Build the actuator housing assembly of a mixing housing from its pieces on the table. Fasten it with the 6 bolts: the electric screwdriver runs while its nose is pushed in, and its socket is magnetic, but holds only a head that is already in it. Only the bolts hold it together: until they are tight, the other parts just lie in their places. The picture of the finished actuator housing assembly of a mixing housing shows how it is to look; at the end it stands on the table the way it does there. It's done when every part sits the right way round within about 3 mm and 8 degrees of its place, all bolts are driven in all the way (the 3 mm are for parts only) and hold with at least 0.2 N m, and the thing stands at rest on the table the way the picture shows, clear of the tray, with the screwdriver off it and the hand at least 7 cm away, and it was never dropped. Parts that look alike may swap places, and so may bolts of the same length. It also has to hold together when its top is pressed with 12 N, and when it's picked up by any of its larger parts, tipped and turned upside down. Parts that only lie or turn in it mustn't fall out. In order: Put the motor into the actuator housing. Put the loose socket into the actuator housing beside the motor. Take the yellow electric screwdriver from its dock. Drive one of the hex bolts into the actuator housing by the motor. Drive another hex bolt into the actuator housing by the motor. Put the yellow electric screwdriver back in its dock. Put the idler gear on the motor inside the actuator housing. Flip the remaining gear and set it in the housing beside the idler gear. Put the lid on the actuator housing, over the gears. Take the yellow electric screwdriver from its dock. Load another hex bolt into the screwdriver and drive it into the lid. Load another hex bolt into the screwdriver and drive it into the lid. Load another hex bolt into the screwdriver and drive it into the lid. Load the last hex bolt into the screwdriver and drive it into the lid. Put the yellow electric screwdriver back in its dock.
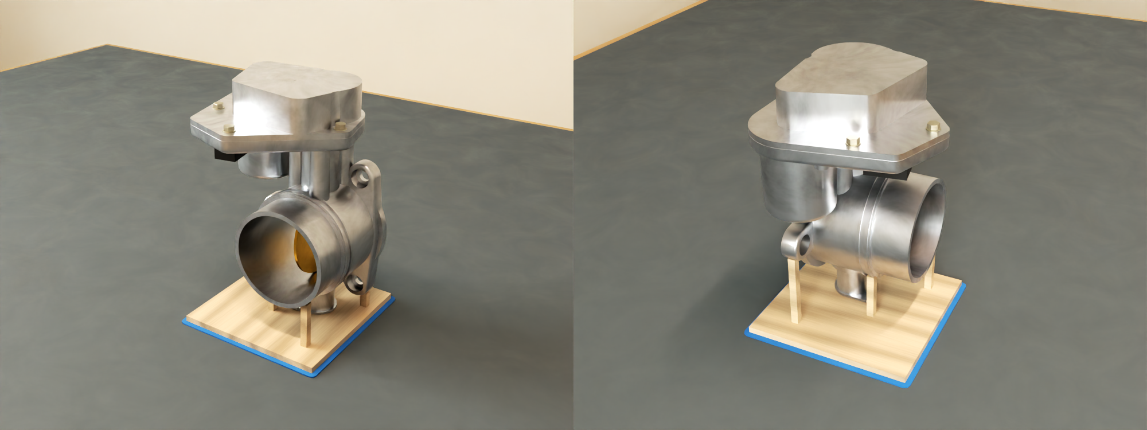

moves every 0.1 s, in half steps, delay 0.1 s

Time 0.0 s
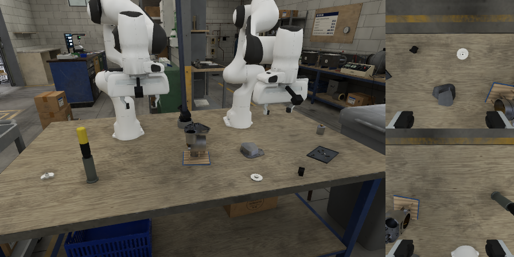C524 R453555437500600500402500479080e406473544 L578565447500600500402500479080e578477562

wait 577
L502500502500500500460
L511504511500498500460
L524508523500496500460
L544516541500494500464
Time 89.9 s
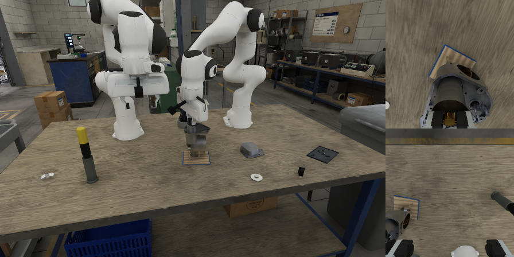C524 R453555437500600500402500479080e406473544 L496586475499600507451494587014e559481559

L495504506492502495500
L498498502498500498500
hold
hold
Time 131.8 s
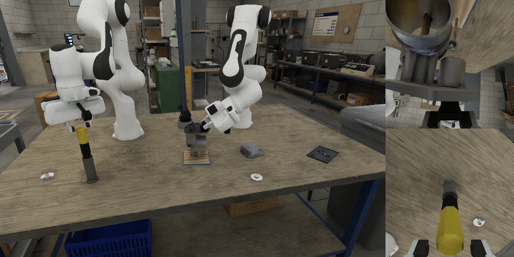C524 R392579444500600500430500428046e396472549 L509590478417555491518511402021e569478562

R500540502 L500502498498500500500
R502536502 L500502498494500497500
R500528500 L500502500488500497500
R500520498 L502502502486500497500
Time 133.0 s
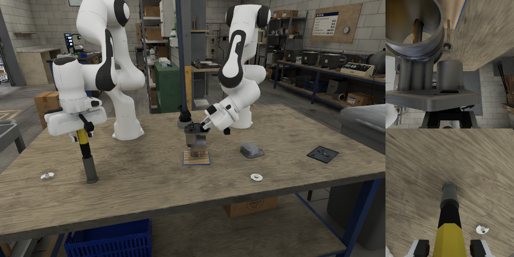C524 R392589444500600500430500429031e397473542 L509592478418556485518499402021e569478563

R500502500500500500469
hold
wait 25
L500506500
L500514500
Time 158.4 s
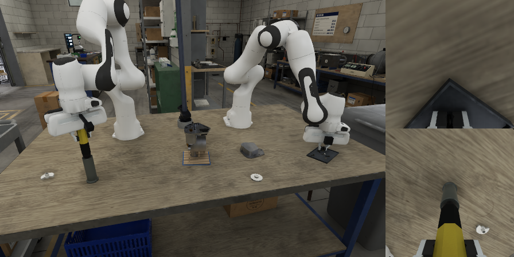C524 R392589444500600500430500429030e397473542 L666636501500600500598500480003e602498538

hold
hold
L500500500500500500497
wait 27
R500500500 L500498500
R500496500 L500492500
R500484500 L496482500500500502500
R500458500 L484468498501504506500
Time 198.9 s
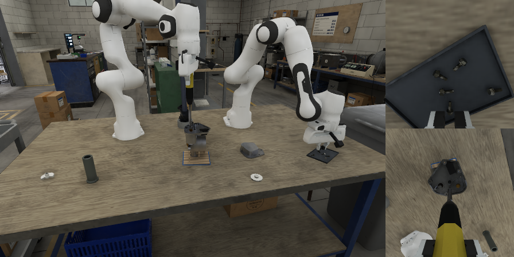C524 R495544483501600500478500402030e404472560 L659631494500600500401500485011e601494541

hold
hold
hold
hold
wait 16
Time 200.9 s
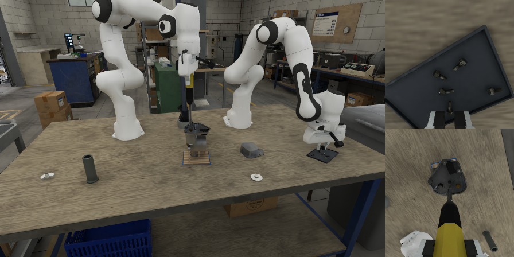C524 R495544483501600500478500402030e404472560 L659631494500600500401500485011e601494541

hold
hold
hold
hold
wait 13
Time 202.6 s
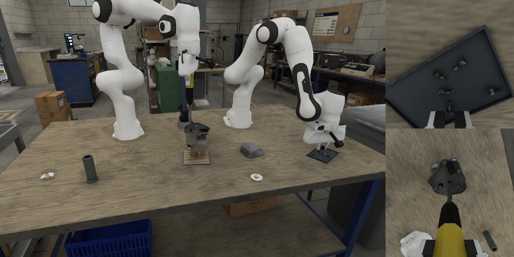C524 R495544483501600500478500402030e404472560 L659631494500600500401500485011e601494541

hold
hold
hold
hold
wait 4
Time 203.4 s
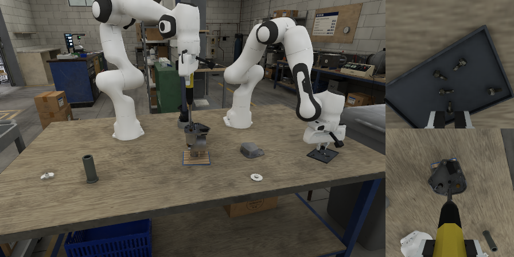C524 R495544483501600500478500402030e404472560 L659631494500600500401500485011e601494541

hold
hold
hold
hold
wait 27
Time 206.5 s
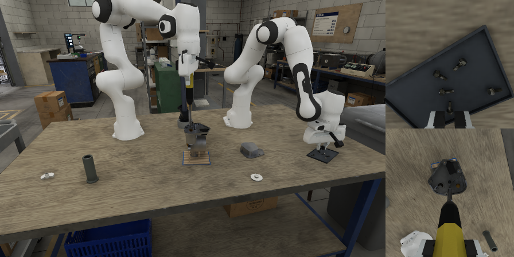C524 R495544483501600500478500402030e404472560 L659631494500600500401500485011e601494541

hold
hold
hold
hold
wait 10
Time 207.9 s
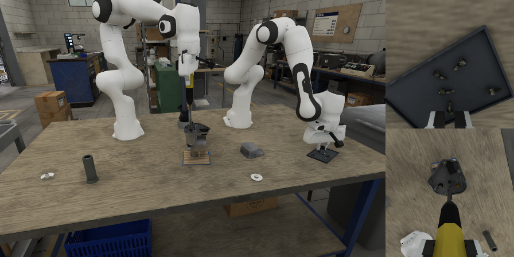C524 R495544483501600500478500402030e404472560 L659631494500600500401500485011e601494541

hold
hold
hold
hold
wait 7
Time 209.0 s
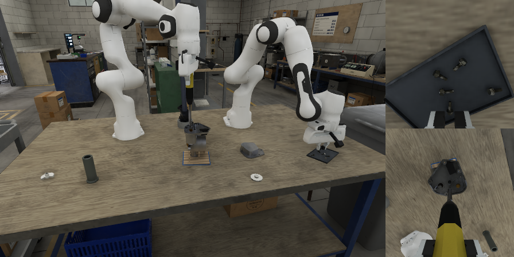C524 R495544483501600500478500402030e404472560 L659631494500600500401500485011e601494541

hold
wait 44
L500502500
R500500498 L500508500500502500500
R500502498 L500514498500504500500
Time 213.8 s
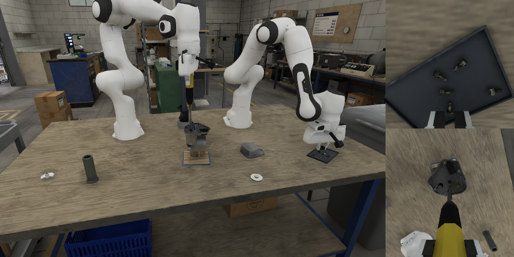C524 R495544483501600500478500402030e404472560 L659632494500600500401500486011e601494541

R500504498 L500518498
R500506500 L498518498500502500500
R500510500 L498514500500502500500
R500514500 L500508498
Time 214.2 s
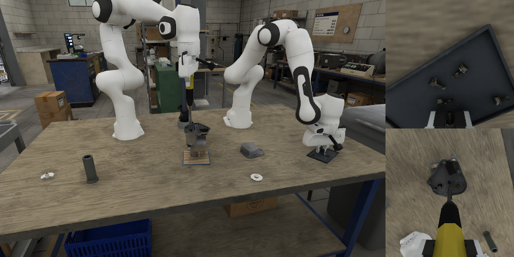C524 R495546483501600500478500402030e404472559 L659635494500600500401500488011e603496539

R500512500
L500504500
hold
hold
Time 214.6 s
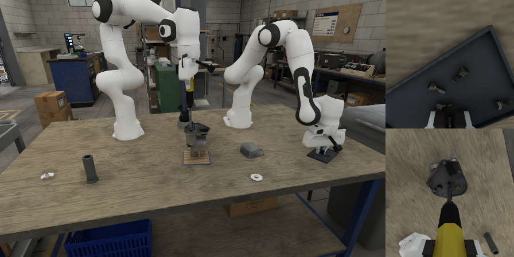C524 R495548483501600500478500402030e404472559 L659636494500600500401500488011e603497539

hold
L500500500500500500496
hold
L500500500500500500497
hold
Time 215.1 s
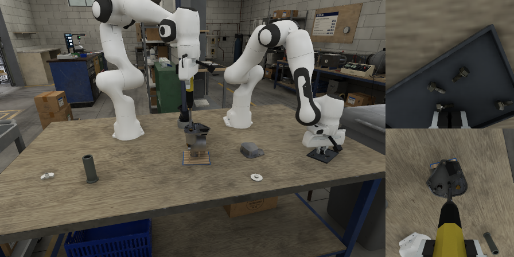C524 R495548483501600500478500402030e404472559 L659636494500600500401500488003e603497539

hold
L500500500500500500497
hold
hold
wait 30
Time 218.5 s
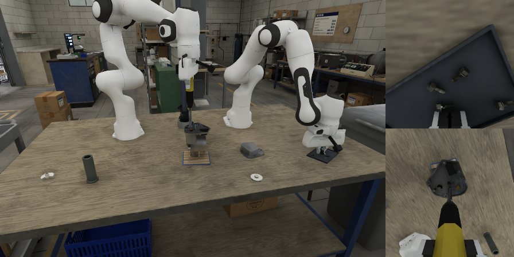C524 R495548483501600500478500402030e404472559 L659636494500600500401500488003e603497539

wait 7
R500500500 L500496500
R500502500 L500490500
R500506500 L494480499500498502500
R500510500 L482470498502496504500
R500512500 L464464496505492511500
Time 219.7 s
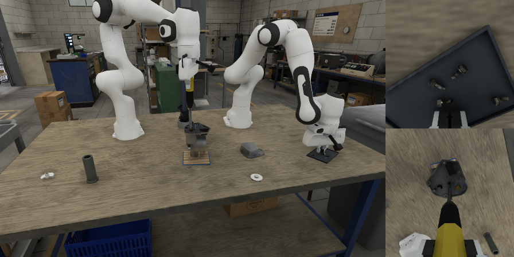C524 R495548483501600500478500402030e404472559 L658633494499600500401499487003e601494541

R500510500 L438466494510486519500
R500510500 L418466494514480524500
L406466494517476528500
R500510502 L402466494519476530500
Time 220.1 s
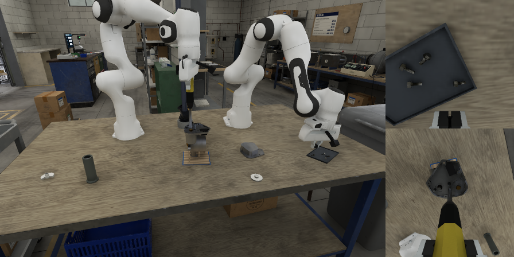C524 R495549483501600500478500402030e405472558 L647627493488599505403489477003e597490545

L398466493519476530500
R498510500 L396464491521476528500
L396466491523478529500
R498510500 L396468491523478529500
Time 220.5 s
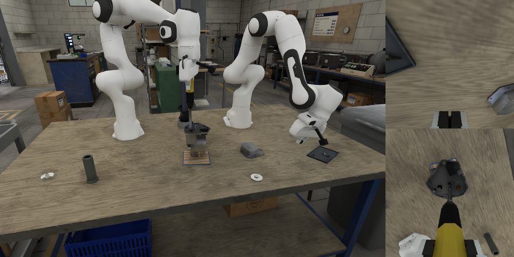C524 R495549483501600500478500402030e405472558 L623618491464592515415475454003e591485550

R500510500 L396470491523478529500
R500510500 L399468489525480527500
R500510500 L399466489527480527500
L398464491527480527500
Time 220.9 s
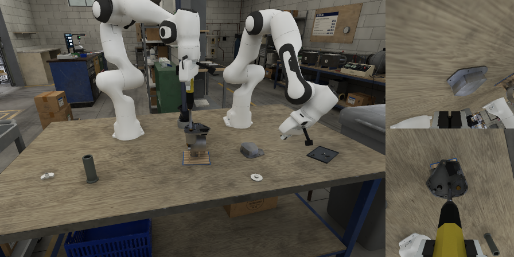C524 R495549483501600500478500402030e405472558 L604613490447582523427470439003e589484550

R500512500 L399464489529482527500
L401464490529484527500e483506486
L401464490532484525500
L400466492532484525500
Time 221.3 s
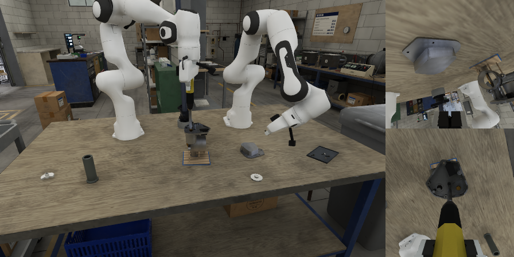C524 R495550483501600500478500402030e405472558 L580604488429563530444474422003e585485549

R500510502 L398466491534486526500
L397466489534488524500
L397468489534490524500
L400470492532490523500
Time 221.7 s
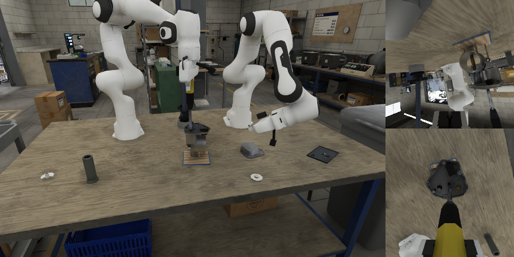C524 R495550483501600500478500402030e405472558 L561598486418545535454485412003e583486546

L408468494530492521500
L424470496524494517500
L443474502515496512500
L463478506507496507500
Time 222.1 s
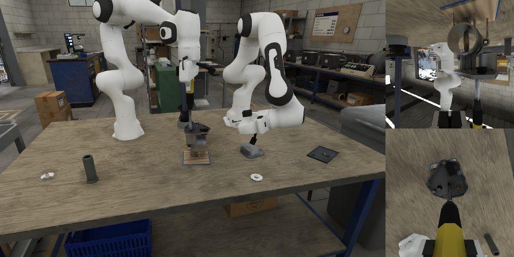C524 R495550483501600500478500402030e405472558 L541591486411524538461499408003e580487544

R500508500 L477484506
L488494503
hold
hold
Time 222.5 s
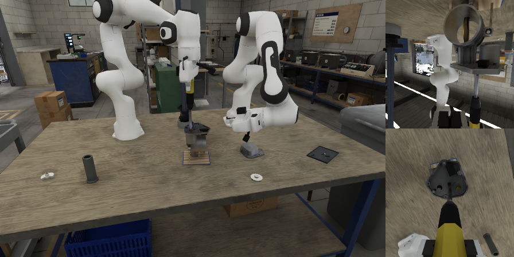C524 R495550483500600500478500402030e405472558 L536588487410522537462500408003e579486545

hold
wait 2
L500498500
hold
hold
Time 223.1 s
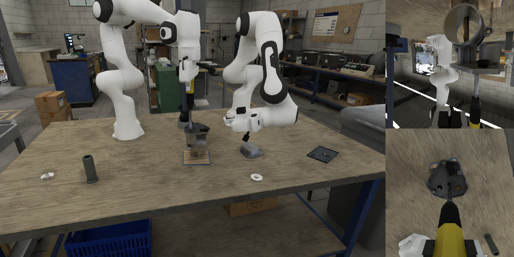C524 R495550483500600500478500402030e405472558 L536588487410522537462500408003e579486545

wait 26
R500504500
R500500500
R500494500
R500484500
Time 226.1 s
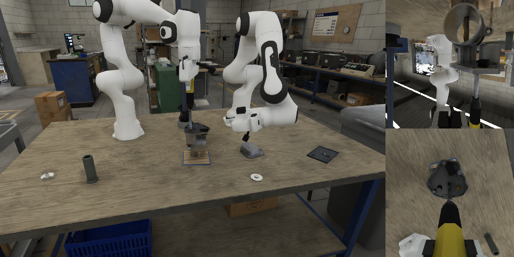C524 R495549483500600500478500402030e405472558 L536588487410522537462500408003e579486545

R500468500
R508450501
R526448503
R550454505
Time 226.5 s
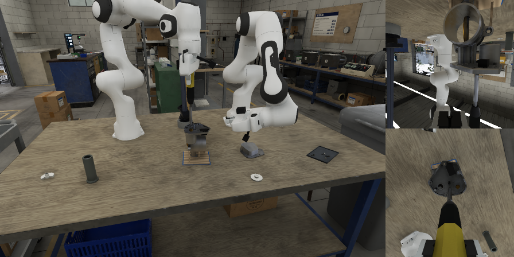C524 R497542483501600500478500402030e404472559 L536588487410522537462500408003e579486545

R574464506
R590472507
R598476508
R600476508
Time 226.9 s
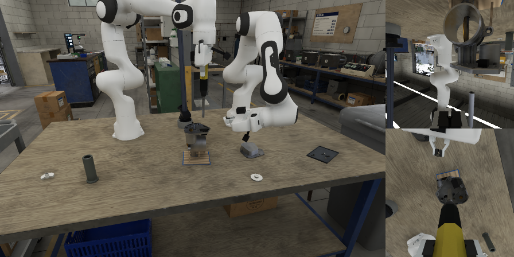C524 R515535485500600500478500403030e414473549 L536588487410522537462500408003e579486545

R598478508
R588484507
R568494507
R544504505
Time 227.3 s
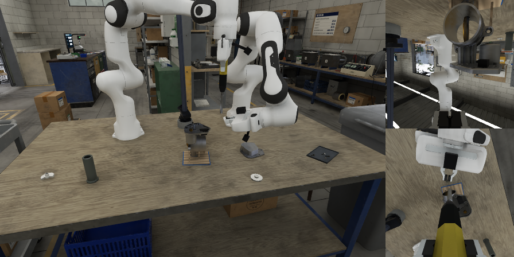C524 R534532486500600500478500403030e425477538 L536588487410522537462500408003e579486545

R522508502
R508508503
R502504500
hold
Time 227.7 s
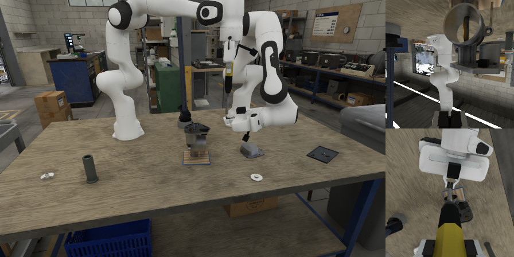C524 R537533486501600500478500402030e427478537 L536588487410522537462500408003e579486545

hold
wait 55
L500500500500500500509
hold
hold
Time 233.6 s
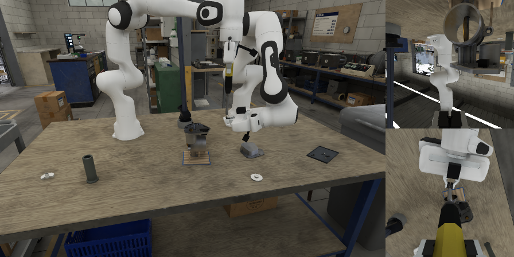C524 R537533486501600500478500402030e427478537 L536588487410522537462500408003e579486545

L500500500500500500509
L500500500500500500509
hold
hold
L500500500500500500509
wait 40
R500502500
R500508502
R500514502
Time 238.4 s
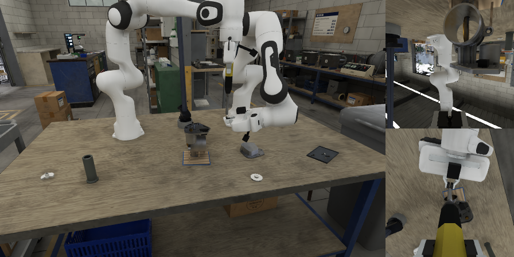C524 R537534486501600500478500402030e427478537 L536588487410522537462500408004e579486545

R500512500
R500506498
R500504500
R498506500 L500498500502500504500
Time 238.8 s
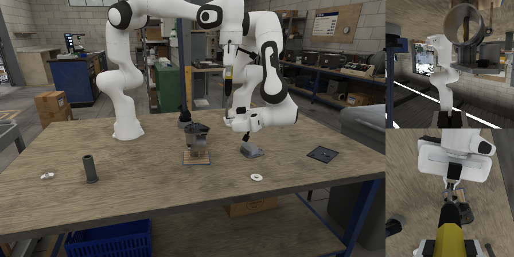C524 R537536486501600500478500402030e427478537 L536588487410522537462500408004e579486545

R498508500 L498498500507500515509
L498498500509500525500
R500504500 L496498500511502529500
R500504500 L498496500510500523500
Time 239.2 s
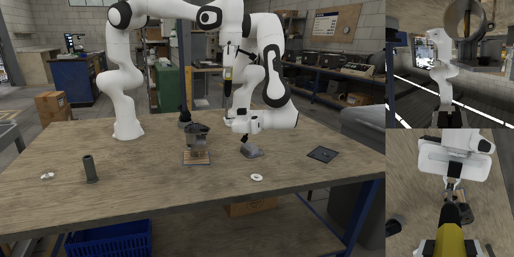C524 R536537487501600500478500402030e427478537 L536588487408509538462500408004e581491539

R500506500 L498498500507500513500
R500506500 L500498500
R500508500 L500498500500500502500
R500508500
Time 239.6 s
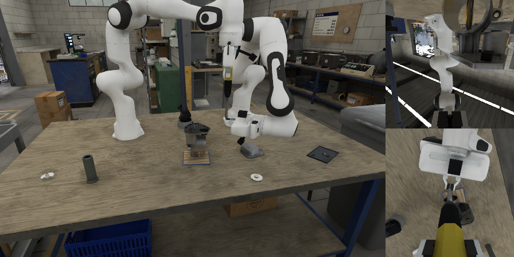C524 R536538486500600500478500402030e427478537 L536588487408500539461501408004e582493537

R500508500
R500508500 L500496500
hold
hold
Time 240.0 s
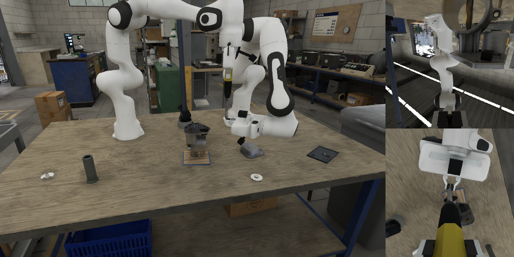C524 R536538486501600500478500402030e427478537 L536588487408500539461500408004e582493537

hold
R500502500
R500496500
R500494500
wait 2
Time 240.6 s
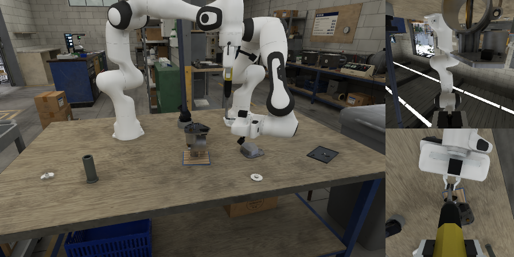C524 R536538486501600500478500402030e427478537 L536587487408500539461500408004e582493537

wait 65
L500500500500500500515
L500500500500500500507
hold
hold
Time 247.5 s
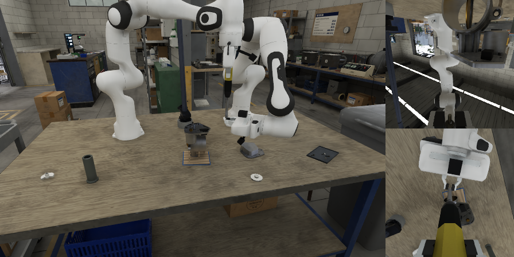C524 R536538486501600500478500402030e427478537 L536587487408500539461500408011e582493537

hold
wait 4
R500494500 L502502498
R500488500 L506504497
R490482497 L517506494500500498500
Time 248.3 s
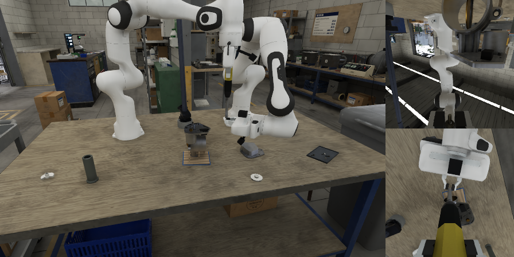C524 R536537486501600500478500402030e427478537 L536588486408500539461500408011e582493537

R475480491 L527508491
R450484479 L537500492497500492500
R427496468 L545486495492500481500
R410504460 L553462497485500466500
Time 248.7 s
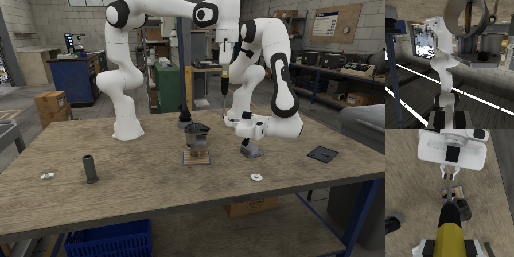C524 R531534484501600500478500402030e423476539 L541589485408503539461501408011e584494537

R404510458 L564448503482500456500
R408512460 L570436505479500450500
R417516463 L570436507477500447500
R440522474 L566436507479502448500
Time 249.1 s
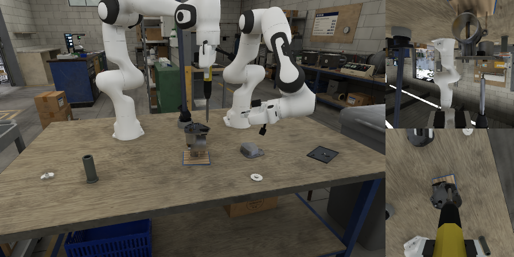C524 R509537475501600500478500402030e412473548 L556577485415538535462501407011e582479559

R463530484 L564440505481502452500
R482530496 L550450503484502460500
R494522501 L534466504489500473500
R500512502 L518482502494500483500
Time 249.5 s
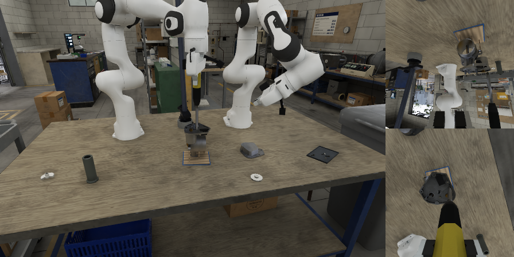C524 R502543472501600500478500402030e411473549 L568565486431567528462500407011e581474575

hold
hold
L498502502500502500500
hold
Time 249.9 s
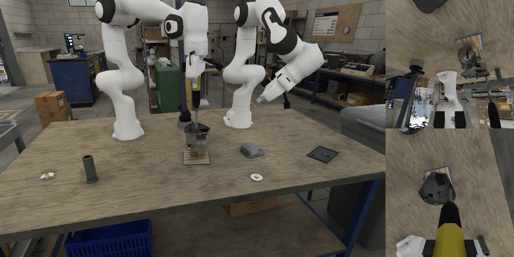C524 R502545472501600500478500402030e411473549 L570564486435571527462500407011e581473577

L500500500
hold
hold
hold
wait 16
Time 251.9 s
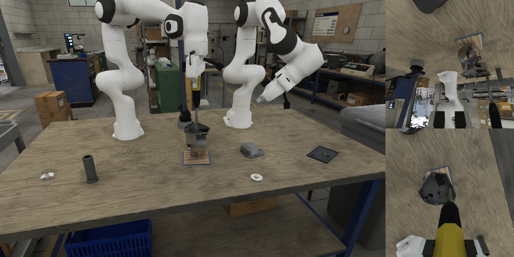C524 R502545472501600500478500402030e411473549 L570564486435571527462500408011e581473577

hold
hold
hold
hold
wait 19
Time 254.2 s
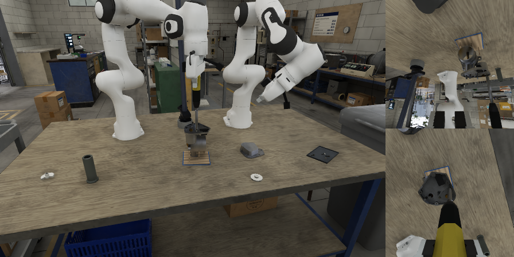C524 R502545472501600500478500402030e411473549 L570564486435571527462500408011e581473577

hold
hold
hold
hold
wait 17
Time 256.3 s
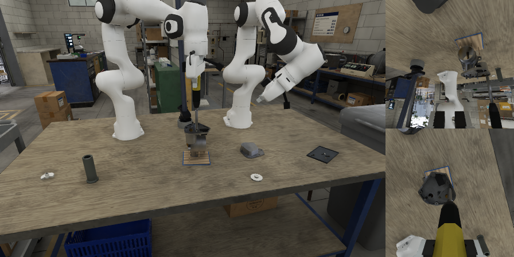C524 R502545472501600500478500402030e411473549 L570564486435571527462500408011e581473577

hold
hold
hold
hold
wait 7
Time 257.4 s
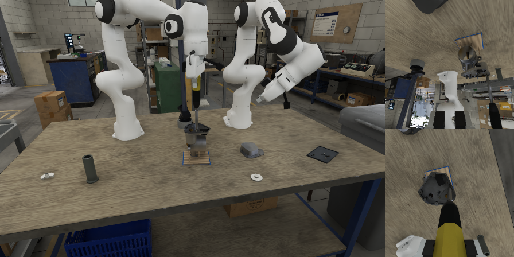C524 R502545472501600500478500402030e411473549 L570564486435571527462500408011e581473577

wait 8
L500500500500500500519
R500500500 L500508496498502498500
R500502500 L499522492495504493500
R500502500 L498546482487508487500
R500502500 L499568472480510478500
